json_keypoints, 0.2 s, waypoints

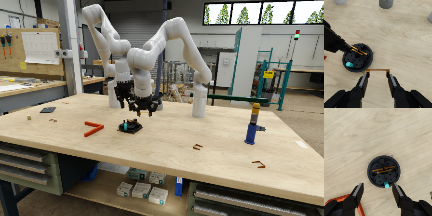R 423 -49 133, -8 4 -100, 41 91 0, 62. L 491 83 130, -51 -14 -85, -28 96 0, 45. Camera 1278 377 410, -93 -24 -29, -26 96 3
{"right": {"points": [432.4, -53.9, 252.1, 405.8, -86.7, 132.4, 439.5, -11.4, 132.7]}, "left": {"points": [551.2, 100.5, 231.9, 481.4, 114.8, 129.9, 499.7, 52.0, 129.6]}}

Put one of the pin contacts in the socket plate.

{"right": {"points": [453.8, -65.1, 264.1, 415.8, -88.5, 145.3, 460.3, -19.2, 146.0]}, "left": {"points": [557.1, 102.8, 232.2, 484.2, 99.2, 133.0, 508.0, 48.9, 132.9]}}
